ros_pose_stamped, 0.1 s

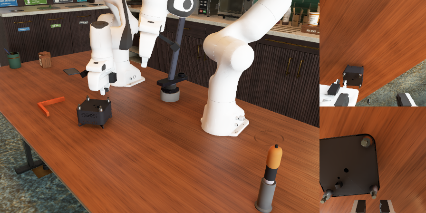R 370 -28 894, 0 0 -100, -85 -52 0, 20. L 352 229 1084, 12 -11 -99, 72 70 1, 68. Camera 975 980 1368, -61 -66 -43, -74 67 1
right_pose: {position: {x: 0.3696, y: -0.0285, z: 0.8944}, orientation: {x: -0.872, y: 0.489, z: 0.001, w: 0.001}}
right_gripper: {position: 0.0195}
left_pose: {position: {x: 0.3517, y: 0.2285, z: 1.0841}, orientation: {x: 0.388, y: 0.918, z: -0.029, w: 0.077}}
left_gripper: {position: 0.0677}

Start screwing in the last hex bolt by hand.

right_pose: {position: {x: 0.3884, y: -0.0508, z: 0.8974}, orientation: {x: -0.951, y: 0.309, z: 0.001, w: 0.000}}
left_pose: {position: {x: 0.3824, y: 0.2679, z: 1.0821}, orientation: {x: 0.377, y: 0.923, z: -0.017, w: 0.072}}
left_gripper: {position: 0.0617}
